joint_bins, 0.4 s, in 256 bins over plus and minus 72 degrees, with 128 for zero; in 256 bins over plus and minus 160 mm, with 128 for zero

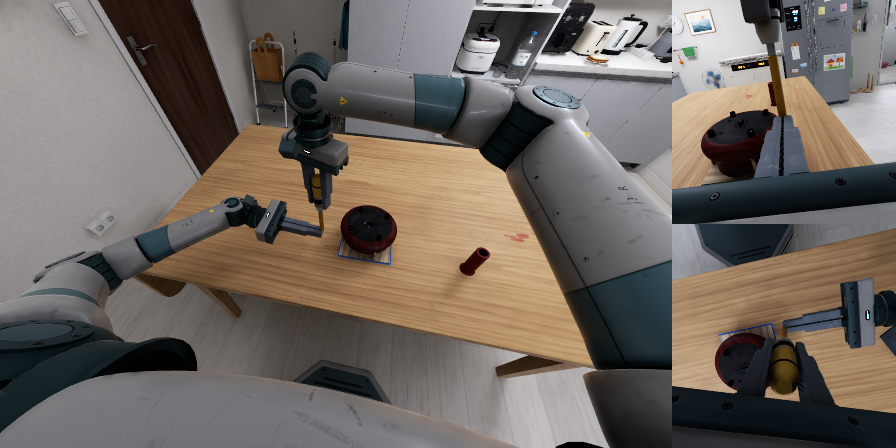R joints 94 -1 -84 94 -87 96 -65, 508 137 1044, 1 -1 -100, 35 94 0, 29. L joints 28 54 -49 100 -37 54 -94, 508 148 909, 0 -99 -12, -100 0 0, 2. Torso joints 720. Base. Camera 130 18 1439, 61 12 -78, 20 -98 0

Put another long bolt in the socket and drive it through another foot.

128 128 128 128 128 128 128 39 128 128 128 128 128 128 127 33 128 128 128 128
